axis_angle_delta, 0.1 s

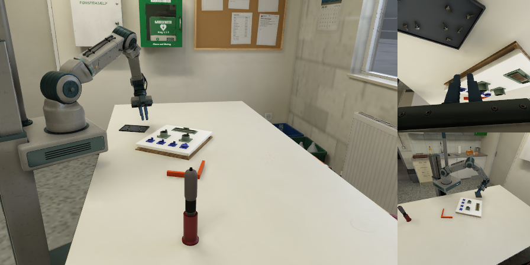R 512 186 85, -18 -60 -78, 95 -30 0, 12. Base. Camera -253 -1186 569, 60 72 -34, 77 -64 2

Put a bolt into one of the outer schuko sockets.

position: 0.0 4.7 -0.7; rotation: -0.69 0.14 0.71 13.4
